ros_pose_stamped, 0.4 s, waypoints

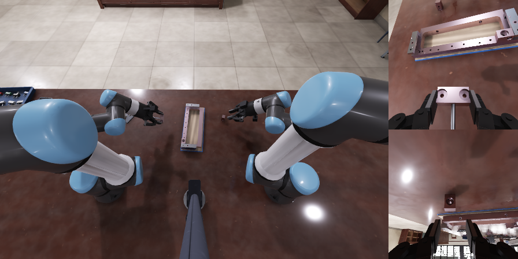R 446 -212 81, 20 68 -70, -96 29 1, 38. L 411 200 96, 16 -62 -76, -96 7 -26, 45. Camera -94 1 847, 50 0 -87, 1 -100 0
right_pose: {position: {x: 0.4464, y: -0.2115, z: 0.0815}, orientation: {x: -0.549, y: 0.742, z: 0.232, w: 0.307}}
right_gripper: {position: 0.0385}
left_pose: {position: {x: 0.4107, y: 0.1997, z: 0.0956}, orientation: {x: 0.609, y: -0.715, z: 0.308, w: 0.151}}
left_gripper: {position: 0.0454}

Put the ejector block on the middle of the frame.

right_pose: {position: {x: 0.4462, y: -0.2124, z: 0.0815}, orientation: {x: -0.549, y: 0.742, z: 0.232, w: 0.307}}
left_pose: {position: {x: 0.4088, y: 0.1049, z: 0.0885}, orientation: {x: 0.613, y: -0.669, z: 0.312, w: 0.282}}
left_gripper: {position: 0.0356}
